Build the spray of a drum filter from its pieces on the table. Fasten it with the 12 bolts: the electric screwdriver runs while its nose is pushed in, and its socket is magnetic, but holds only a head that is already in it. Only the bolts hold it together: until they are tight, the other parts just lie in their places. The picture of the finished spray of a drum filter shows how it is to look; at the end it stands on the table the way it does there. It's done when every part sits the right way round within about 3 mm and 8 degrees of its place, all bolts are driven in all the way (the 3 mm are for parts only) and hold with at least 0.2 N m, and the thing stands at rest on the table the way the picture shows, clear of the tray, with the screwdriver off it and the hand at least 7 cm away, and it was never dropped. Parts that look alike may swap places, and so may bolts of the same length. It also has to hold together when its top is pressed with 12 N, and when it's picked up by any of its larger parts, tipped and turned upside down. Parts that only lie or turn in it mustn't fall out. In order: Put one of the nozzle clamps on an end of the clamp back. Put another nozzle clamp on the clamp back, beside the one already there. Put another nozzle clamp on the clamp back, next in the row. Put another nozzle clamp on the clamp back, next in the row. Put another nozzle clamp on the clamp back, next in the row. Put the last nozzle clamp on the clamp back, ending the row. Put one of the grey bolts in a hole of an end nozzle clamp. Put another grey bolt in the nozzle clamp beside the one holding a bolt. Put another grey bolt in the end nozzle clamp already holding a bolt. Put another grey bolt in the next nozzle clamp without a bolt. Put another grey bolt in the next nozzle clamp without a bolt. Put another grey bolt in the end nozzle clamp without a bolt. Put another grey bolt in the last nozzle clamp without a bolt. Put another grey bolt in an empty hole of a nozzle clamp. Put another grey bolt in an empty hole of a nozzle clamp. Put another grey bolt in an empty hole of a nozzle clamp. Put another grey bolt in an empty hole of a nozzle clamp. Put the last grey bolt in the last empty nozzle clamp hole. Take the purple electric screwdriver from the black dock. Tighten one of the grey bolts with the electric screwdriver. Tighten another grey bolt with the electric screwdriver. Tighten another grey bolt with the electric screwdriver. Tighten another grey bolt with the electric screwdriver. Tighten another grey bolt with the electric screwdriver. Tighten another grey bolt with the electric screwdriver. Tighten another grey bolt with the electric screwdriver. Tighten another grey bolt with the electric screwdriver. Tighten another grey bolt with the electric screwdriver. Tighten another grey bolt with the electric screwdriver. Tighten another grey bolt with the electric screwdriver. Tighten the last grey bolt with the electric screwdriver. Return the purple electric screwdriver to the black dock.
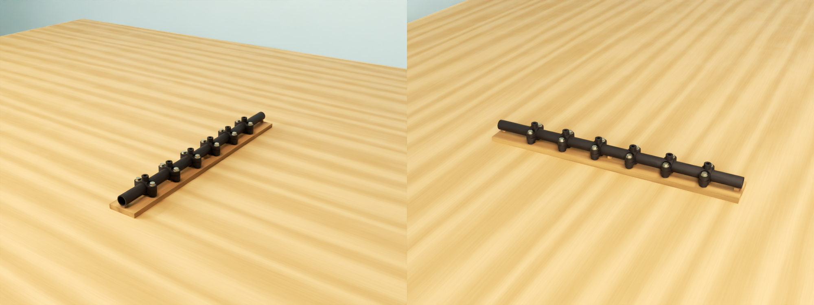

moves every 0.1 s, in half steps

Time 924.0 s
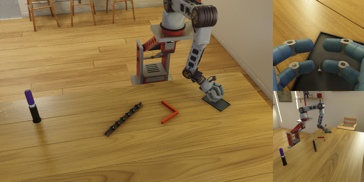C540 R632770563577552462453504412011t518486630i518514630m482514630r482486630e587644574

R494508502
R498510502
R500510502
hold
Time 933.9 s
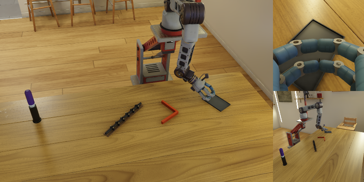C540 R616767562577554466472481406000t518494629i518505629m482507630r482493630e571639573

R402484496468466521500
R402488496466464521500
R406492498466464521500
R410496497466464523500
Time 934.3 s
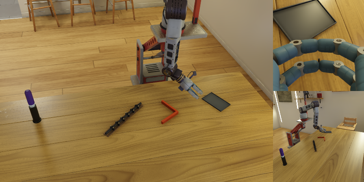C540 R597765561576559471500456410000t518494629i518505629m482507630r482493630e551634575

R412496497466464523500
R414496495466462523500
R416498495466462523500
R418502493468462523500
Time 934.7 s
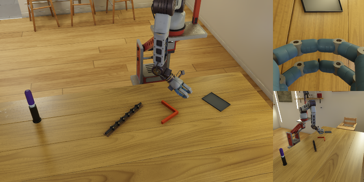C540 R580764561573564476530438427000t518494629i518505629m482507630r482493630e537630579

R420502493468464523500
R420500495468464523500
R422498495470462526500
R420500495472462526500
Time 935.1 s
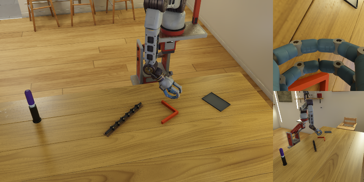C540 R563765560567571479557432453000t518494629i518505629m482507630r482493630e527627583

R420502493472460526500
R420502493472460526500
R422502491472460528500
R424502493474460528500
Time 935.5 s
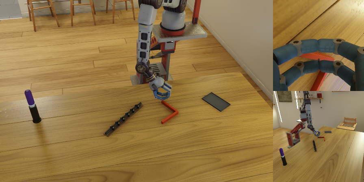C540 R547765558559579481578439486000t518494629i518505629m482507630r482493630e520624588

R424502493476460528500
R424502491476460526500
R422502489478458528500
R424502489478458528500
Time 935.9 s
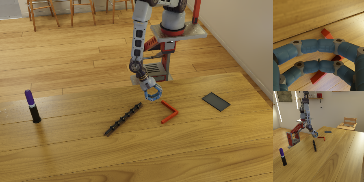C540 R531766557549586483587454519000t518494629i518505629m482507630r482493630e515622591

R426502489480458528500
R424502489482458528500
R424502487482456528500
R424502487482456528500
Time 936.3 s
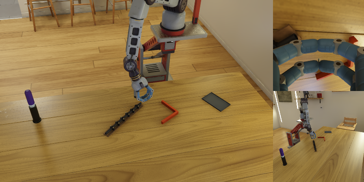C540 R515767554537592484583475550000t518494629i518505629m482507630r482493630e512621594

R426504487484456528500
R430506487486458528500
R434508489488462526500
R450510491492468520500
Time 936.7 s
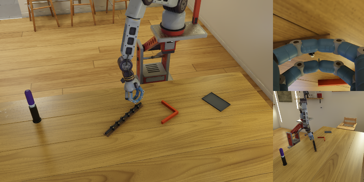C540 R501768552525596484568495573000t518494629i518505629m482507630r482493630e509622595

R464512493494476514500
R480514496496488510500
R490512498498496504500
hold
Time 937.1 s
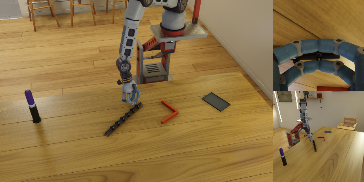C540 R497771551521596483562500579000t518494629i518505629m482507630r482493630e508624595

R500502500500500500500
hold
hold
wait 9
R500502500t500511492i500482487m500480486r500520486
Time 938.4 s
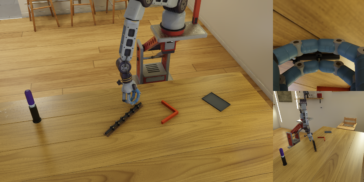C540 R497771551521596483562500578000t518494629i518505629m482507630r482493630e508625595

R500506500t500513490i500479484m500478483r500522483
R500510500m500477482r500523482
R500510500
R500506500
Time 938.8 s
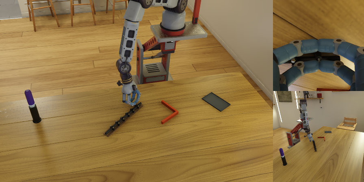C540 R497772551521596483562500578000t518494629i518504629m482507630r482493630e507626594

hold
R502502498
hold
R500502498
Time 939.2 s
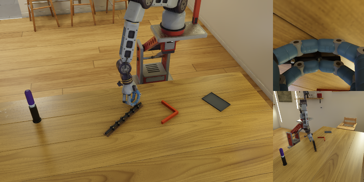C540 R497773551521596483562500578000t518494629i518504629m482507630r482493630e507626594

R500502500500498500500
R500502500500496500500
R502502500500500500500
R500500500500506500500
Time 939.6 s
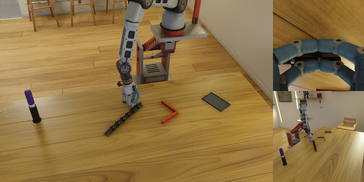C540 R498773551521596483562500579000t518494629i518504629m482507630r482493630e507627594

R502500500500502500500
R500500500500494500500
R500502500500498500500
R500502500500506500500
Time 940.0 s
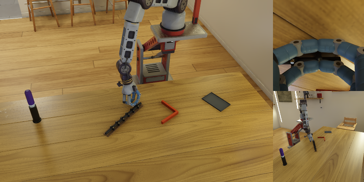C540 R498773551521596483562500579000t518494629i518504629m482507630r482493630e507627594

R500502500500504500500
hold
hold
R500500500500498500500
